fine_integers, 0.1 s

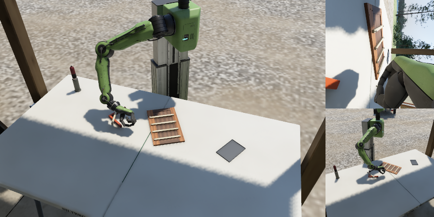R 285 -455 61, 78 -13 -61, 20 98 4, 0, tips 18 40 106, 20 52 108, 6 44 68, -10 41 61. Base. Camera 1428 -745 1197, -70 31 -65, 41 91 -1
28497,-45533,6069,2509,22172,-645,0,1784,3956,10591,1951,5235,10774,616,4412,6843,-988,4125,6075,0,0,0

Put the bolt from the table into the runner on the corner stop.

28500,-45543,6045,2498,22192,-687,25,1779,4143,10476,1933,5051,10653,614,4366,6876,-989,4136,6084,-1,0,4
